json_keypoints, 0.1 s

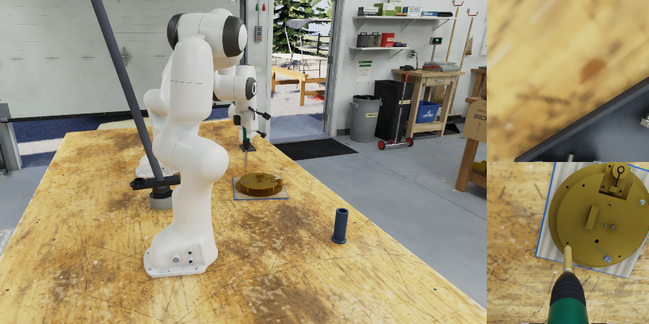R 380 85 235, 3 0 -100, 0 -100 0, 30. L 558 562 17, 0 0 -100, -66 -75 0, 13. Camera -75 -1236 654, 29 88 -37, 95 -32 0
{"right": {"points": [376.4, 84.6, 355.3, 380.1, 109.7, 235.4, 379.9, 60.1, 235.3]}, "left": {"points": [558.0, 562.1, 137.2, 547.0, 549.8, 17.3, 568.8, 574.4, 17.2]}}

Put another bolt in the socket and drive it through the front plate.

{"right": {"points": [376.3, 84.8, 355.9, 380.1, 95.5, 236.0, 380.0, 74.6, 235.9]}, "left": {"points": [557.9, 562.1, 135.1, 546.9, 549.8, 15.1, 568.6, 574.4, 15.1]}}
